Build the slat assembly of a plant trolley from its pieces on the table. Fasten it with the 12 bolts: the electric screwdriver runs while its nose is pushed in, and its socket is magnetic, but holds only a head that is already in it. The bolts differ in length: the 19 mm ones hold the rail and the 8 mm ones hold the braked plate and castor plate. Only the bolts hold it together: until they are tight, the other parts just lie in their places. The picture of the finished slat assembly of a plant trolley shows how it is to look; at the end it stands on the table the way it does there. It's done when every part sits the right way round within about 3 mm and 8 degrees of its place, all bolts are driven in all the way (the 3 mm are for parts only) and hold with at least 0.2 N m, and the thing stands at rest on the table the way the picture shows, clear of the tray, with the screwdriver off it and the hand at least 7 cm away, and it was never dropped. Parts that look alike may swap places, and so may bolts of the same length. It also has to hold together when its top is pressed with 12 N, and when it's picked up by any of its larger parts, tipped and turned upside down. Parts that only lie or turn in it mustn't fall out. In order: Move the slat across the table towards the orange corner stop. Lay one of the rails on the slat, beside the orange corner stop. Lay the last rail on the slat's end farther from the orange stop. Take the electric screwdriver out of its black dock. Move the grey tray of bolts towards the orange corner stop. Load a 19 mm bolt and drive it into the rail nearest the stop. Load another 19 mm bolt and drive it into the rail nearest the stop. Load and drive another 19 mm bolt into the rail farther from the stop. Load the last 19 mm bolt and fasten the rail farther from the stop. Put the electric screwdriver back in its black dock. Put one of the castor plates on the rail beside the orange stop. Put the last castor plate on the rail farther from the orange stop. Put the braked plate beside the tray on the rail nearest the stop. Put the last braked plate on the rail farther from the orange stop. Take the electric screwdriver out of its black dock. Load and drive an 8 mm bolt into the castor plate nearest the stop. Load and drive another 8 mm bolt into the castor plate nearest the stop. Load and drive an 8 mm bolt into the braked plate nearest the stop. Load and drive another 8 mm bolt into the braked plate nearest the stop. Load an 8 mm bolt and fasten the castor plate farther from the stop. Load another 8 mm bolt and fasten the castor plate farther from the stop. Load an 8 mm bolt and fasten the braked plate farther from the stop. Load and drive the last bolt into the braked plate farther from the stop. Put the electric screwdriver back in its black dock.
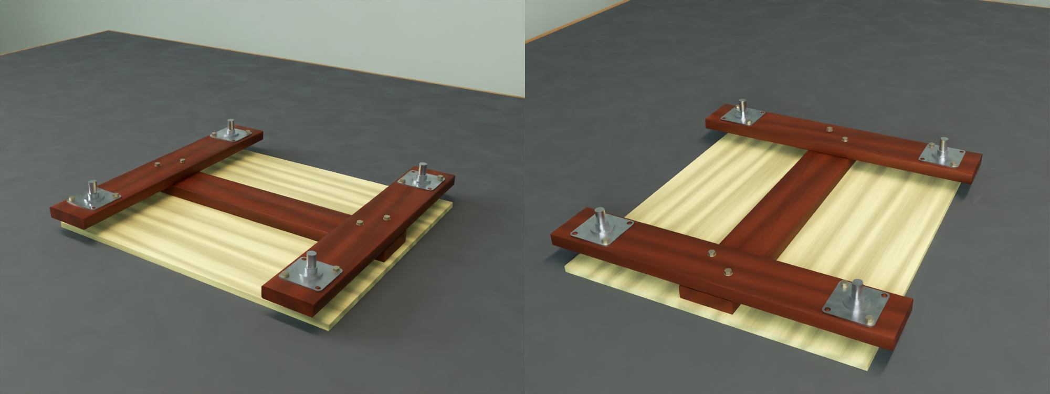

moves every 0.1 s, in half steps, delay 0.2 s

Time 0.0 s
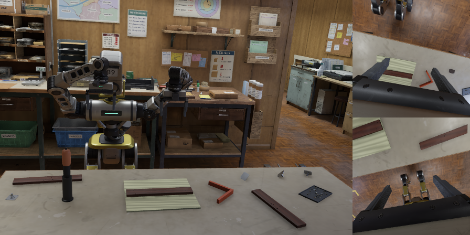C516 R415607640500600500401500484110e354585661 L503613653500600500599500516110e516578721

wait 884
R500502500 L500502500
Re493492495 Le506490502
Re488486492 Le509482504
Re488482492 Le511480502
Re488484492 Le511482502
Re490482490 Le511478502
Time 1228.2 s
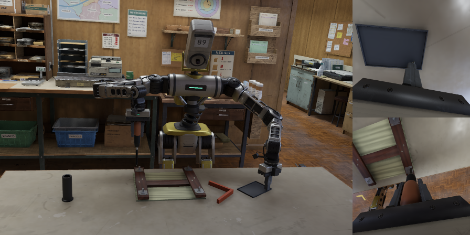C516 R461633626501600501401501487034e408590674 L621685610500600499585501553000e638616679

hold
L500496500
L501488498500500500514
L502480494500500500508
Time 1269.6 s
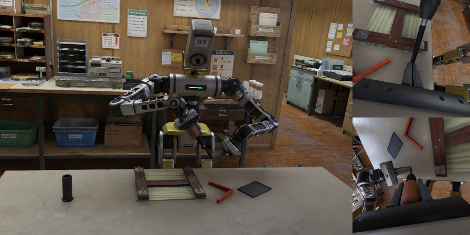C516 R535632635558581507419558488034e435605648 L557664637429571493490500599001e640629698

hold
R499502502
R492494502
R492492502
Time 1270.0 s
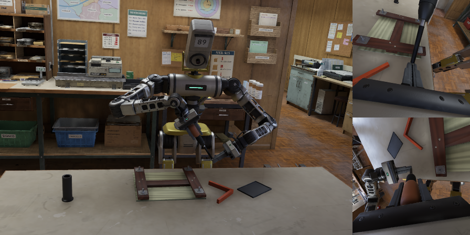C516 R535633635558581507419558488034e435605648 L557665637420559492490500600001e640631702

hold
L498496499
hold
hold
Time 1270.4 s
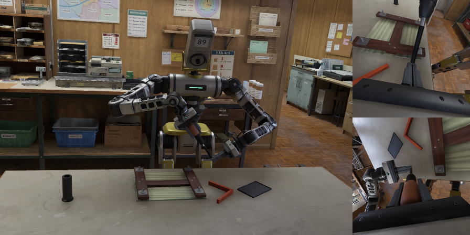C516 R534631635558581507419558488034e434605648 L556664637419558492490500600001e640631702

hold
hold
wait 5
R500500500
hold
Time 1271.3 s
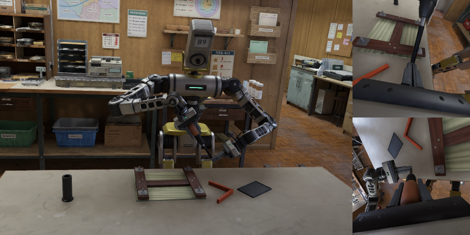C516 R534631635558581507420558488034e434605648 L556664637419558492490500600002e639631702

R496496499
R492490497
R490486493
R491484492
R493488493 L502504501
R496492492
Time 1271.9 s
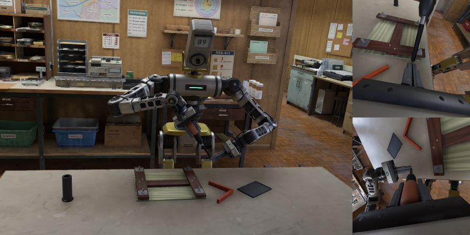C516 R532630635557582507419557488034e434604648 L555663637419557492490500600002e639631702

hold
hold
hold
hold
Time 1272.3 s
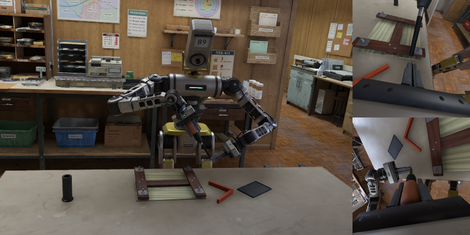C516 R531628633557582507419557488034e433603648 L556664637419558492490500600002e639631702

R500498500
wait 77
L500500500500500493500
L500500500501500484500
L501498503502500475500
L501498503504500469500
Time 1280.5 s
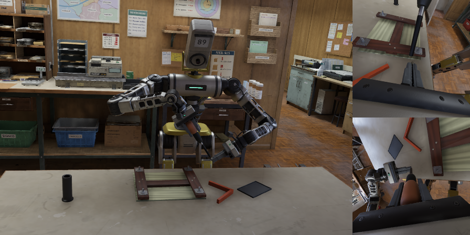C516 R531628633557582507419557488034e433603648 L556664637420559492490500600002e640631702

L503498502504500466500
L504498501503500471500
L503498499502500479500
L503498499501500488500
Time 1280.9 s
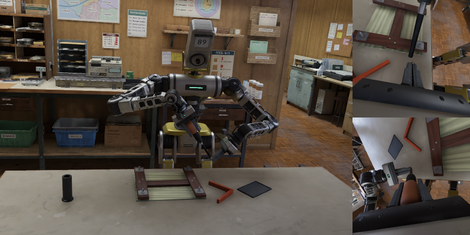C516 R531628633557582507419557488034e433603648 L556663638434575494490500600002e639628696

hold
L500500500499500497500
hold
hold
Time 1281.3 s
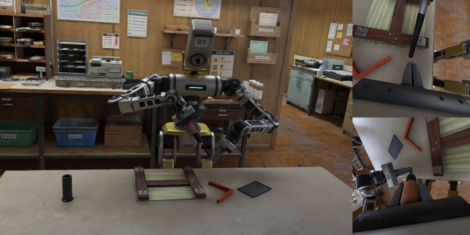C516 R531628633557582507419557488034e433603648 L557663638442581494490500600002e638627692

hold
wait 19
R501500503
R504504508
R507510512
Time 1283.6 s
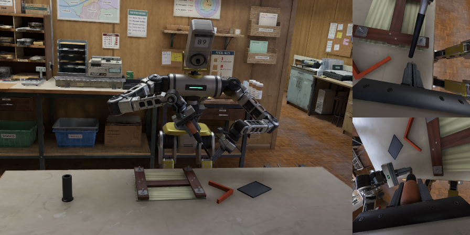C516 R531628633557582507419557488034e433603648 L556663638443582494490500600002e638627692

R508512510
R507512507 L500498500
R509510504
R509510501
